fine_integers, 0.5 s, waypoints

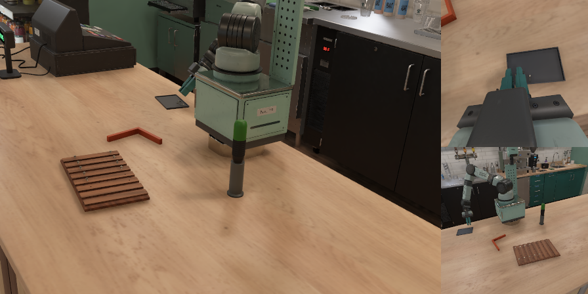R -47 -425 61, 70 -9 -71, -12 -99 0, 10. Camera 1018 1282 736, -54 -73 -41, -82 57 6
-4690,-42466,6059,28561,-1701,11722,1013

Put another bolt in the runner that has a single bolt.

-4400,-42269,2131,27714,-1634,13514,1013
